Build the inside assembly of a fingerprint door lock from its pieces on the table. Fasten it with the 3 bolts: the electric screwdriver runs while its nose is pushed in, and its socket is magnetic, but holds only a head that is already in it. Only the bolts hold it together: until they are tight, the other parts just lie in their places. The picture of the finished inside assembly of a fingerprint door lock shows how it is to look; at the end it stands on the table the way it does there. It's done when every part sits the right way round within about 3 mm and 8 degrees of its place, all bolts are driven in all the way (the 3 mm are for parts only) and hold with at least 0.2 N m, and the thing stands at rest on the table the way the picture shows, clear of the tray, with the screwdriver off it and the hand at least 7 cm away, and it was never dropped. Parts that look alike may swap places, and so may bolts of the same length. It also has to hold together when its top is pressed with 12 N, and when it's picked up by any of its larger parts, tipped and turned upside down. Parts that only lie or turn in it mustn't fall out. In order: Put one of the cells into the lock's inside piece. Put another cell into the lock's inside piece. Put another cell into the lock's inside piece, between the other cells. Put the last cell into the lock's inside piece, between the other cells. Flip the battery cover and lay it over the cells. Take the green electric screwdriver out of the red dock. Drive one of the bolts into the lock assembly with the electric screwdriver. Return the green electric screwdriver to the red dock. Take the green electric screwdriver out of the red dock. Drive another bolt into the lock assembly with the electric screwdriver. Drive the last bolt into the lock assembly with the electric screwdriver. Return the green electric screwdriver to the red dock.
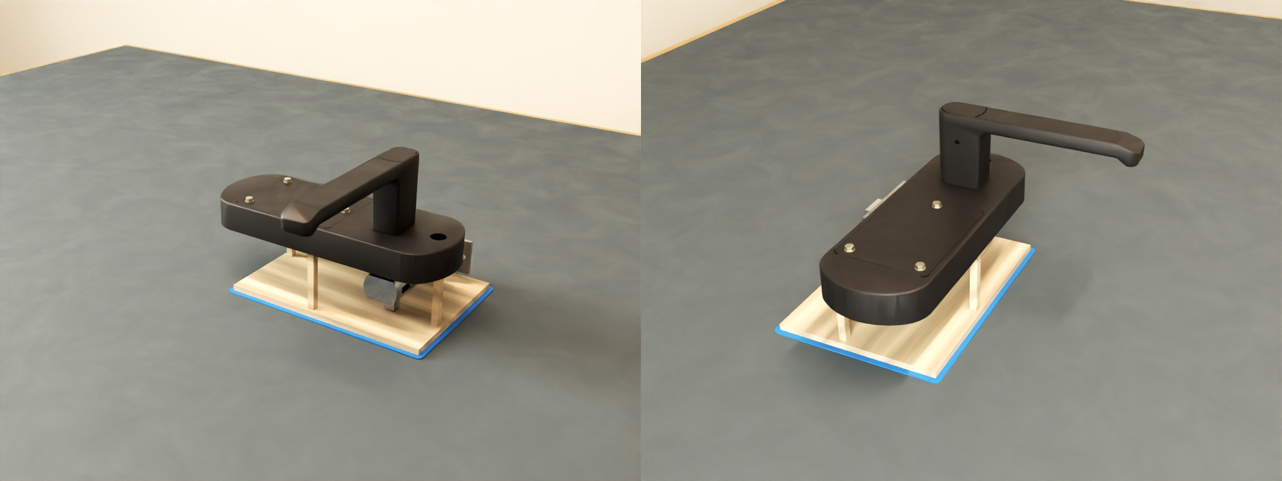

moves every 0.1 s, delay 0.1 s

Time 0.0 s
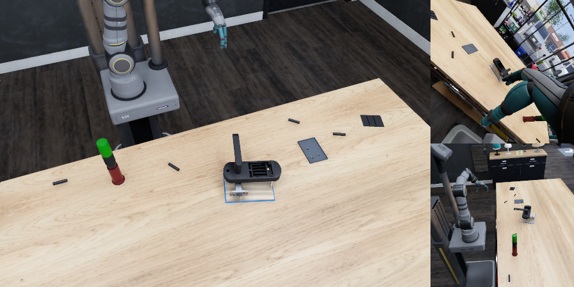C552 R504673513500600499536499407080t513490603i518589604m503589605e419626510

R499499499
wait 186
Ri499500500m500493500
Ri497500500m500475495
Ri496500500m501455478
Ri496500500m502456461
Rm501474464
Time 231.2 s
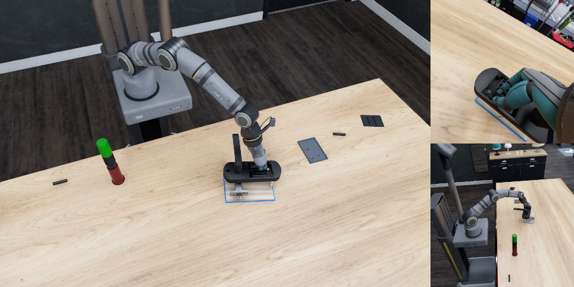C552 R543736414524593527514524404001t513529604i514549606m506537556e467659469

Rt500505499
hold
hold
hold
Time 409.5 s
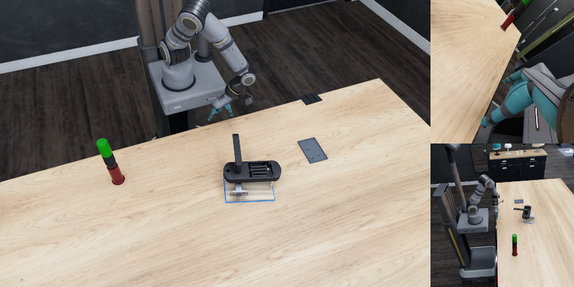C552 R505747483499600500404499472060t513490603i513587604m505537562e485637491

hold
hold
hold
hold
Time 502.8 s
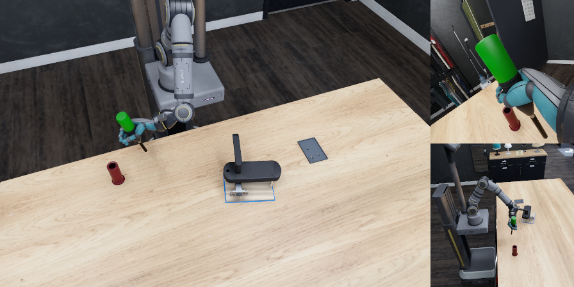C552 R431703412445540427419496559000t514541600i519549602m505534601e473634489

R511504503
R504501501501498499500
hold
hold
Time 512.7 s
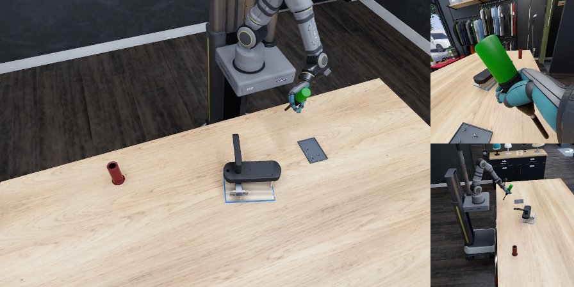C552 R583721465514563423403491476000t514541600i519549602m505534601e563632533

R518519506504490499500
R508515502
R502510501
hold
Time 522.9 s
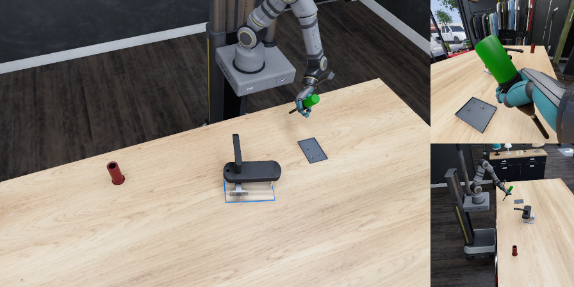C552 R592729468524566429408493462000t514541600i519549603m505534601e568634531

R491491491497502499500
R488489489495504499500
R487489488494504499500
R489490490495504500500
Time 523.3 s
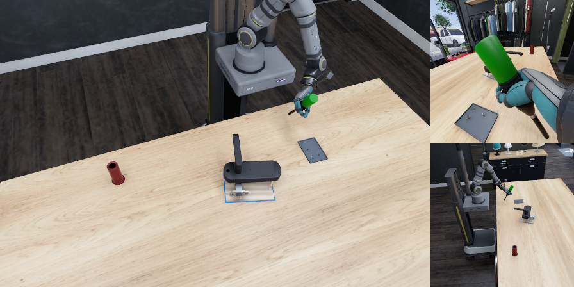C552 R589727465523562425407492465000t514541600i519549603m505534601e567634531

R493493493
R496496496499501500500
hold
hold
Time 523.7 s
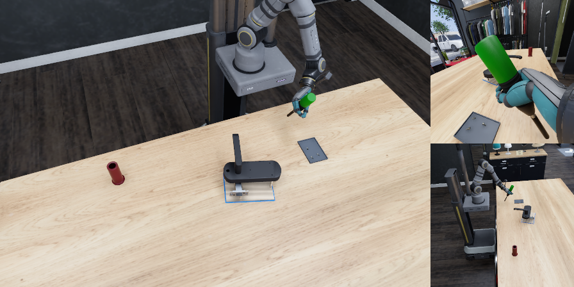C552 R587725462521559422406491468000t514541600i519549603m505534601e566634531

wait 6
B500502500
B500511500
B500525500
B500540500
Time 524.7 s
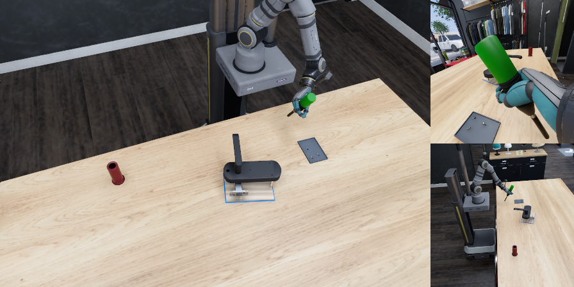C552 R588725463521559422406491467000t514541600i519549603m505534601e568634531

B501551500
B501559500
B501562499
B500562499
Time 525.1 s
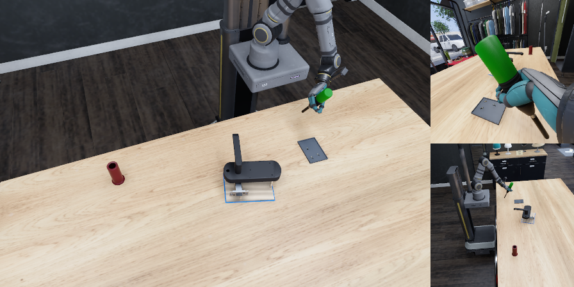C552 R606725469521559422406491467000t514541600i519549603m505534601e586634538

B500557500
B501548500
B501535500
B500521500
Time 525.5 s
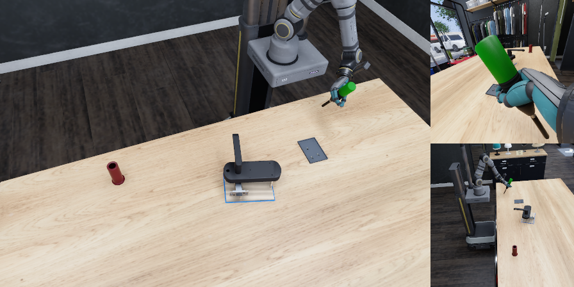C552 R629725478521559422406491468000t514541600i519549603m505534601e608634546

hold
hold
hold
hold
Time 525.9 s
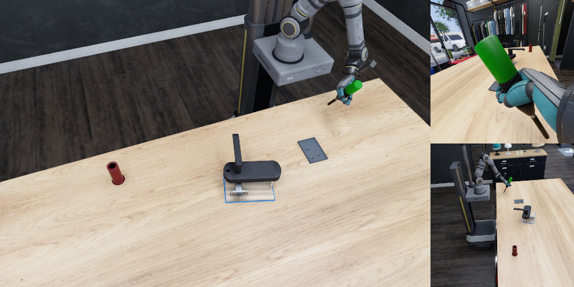C552 R633725479521559422406491468000t514541600i519549603m505534601e613634548

hold
hold
hold
R499499500
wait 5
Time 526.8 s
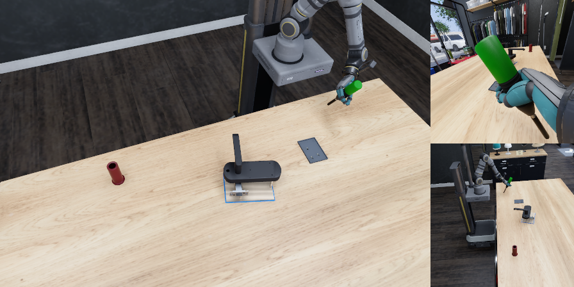C552 R633725479521559422406491468000t514541600i519549603m505534601e613634548

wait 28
R497497498499501500500
R494495495497501500500
R487492487494503499500
R480489479490504498500
R471487470486505497500
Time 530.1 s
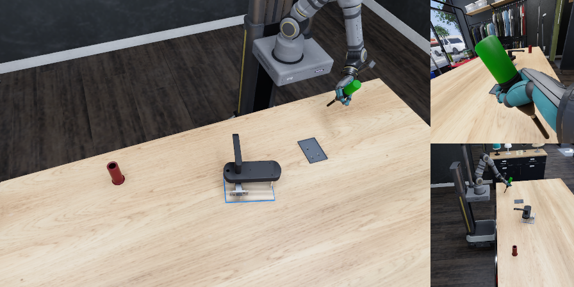C552 R631723477520555419405490470000t514541600i519549603m505534601e613634547

R463486463484504496500
R458488459483503496500
R455491457483501495500
R455495458484498495500
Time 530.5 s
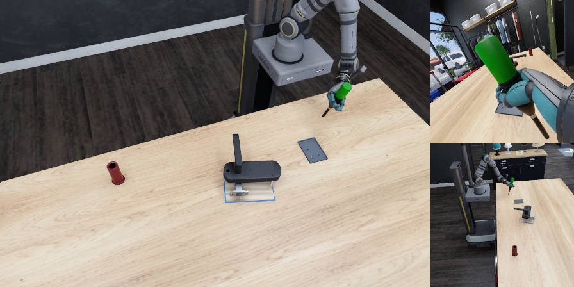C552 R619718463518538409403489477000t514541600i519549603m505534601e613635543

R456498459486496495500
R462503465489495495500
R468508471492495496500
R478513481494496496500
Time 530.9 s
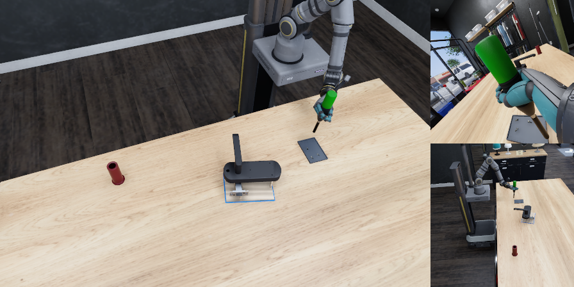C552 R605718449524521405404491474000t514541600i519549603m505534601e613640534

R486515489
R493513495
R497510498500499500500
hold
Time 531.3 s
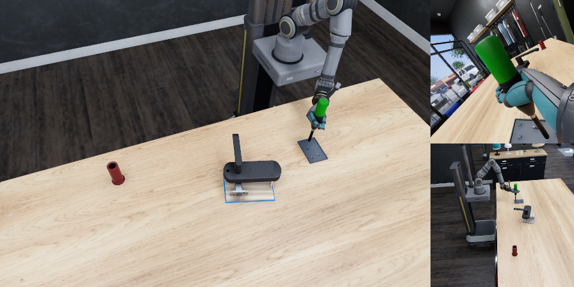C552 R600723445527516405404493472000t514541600i519549603m505534601e614646527

R499503500
hold
hold
hold
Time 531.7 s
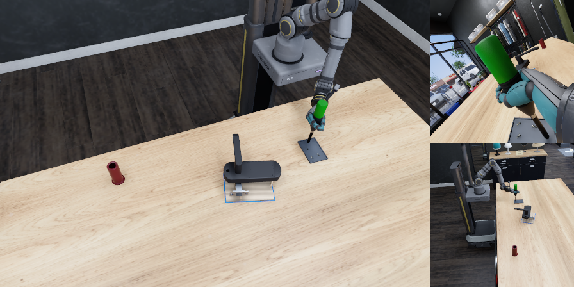C552 R600724445527516405405492471000t514542600i519549603m505534601e615647526

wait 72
R500500500
R500501500
R500502500
R499502500
R499503500
R499503500
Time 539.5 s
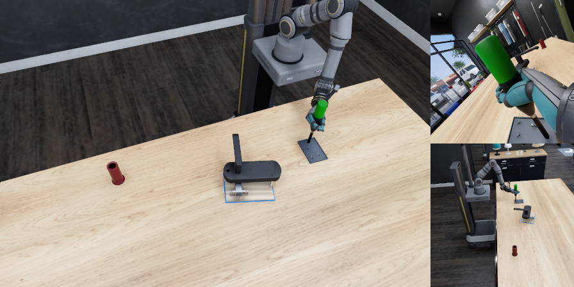C552 R600725445527516405405492471000t514542600i519549603m505534601e615648526

R500503500
R500502501
R500499500
hold
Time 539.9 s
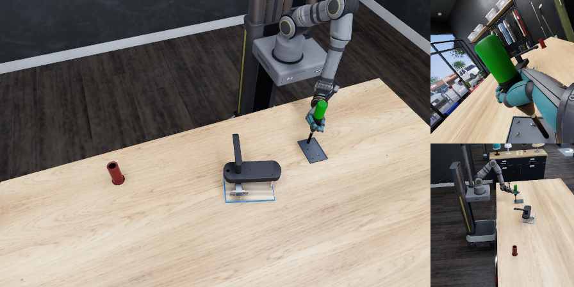C552 R600726445527516405405492471000t514542600i519549603m505534601e615649525

hold
R499499500
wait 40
R500498501
R499498502501500499500
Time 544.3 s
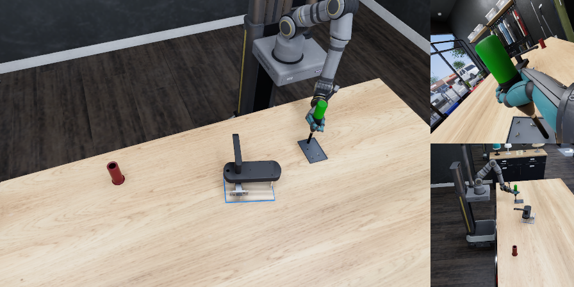C552 R600726445527516405405492471000t514542600i519549603m505534601e615649525

R499497504
R498498505
R498499505501500500500
R498499504502500501500
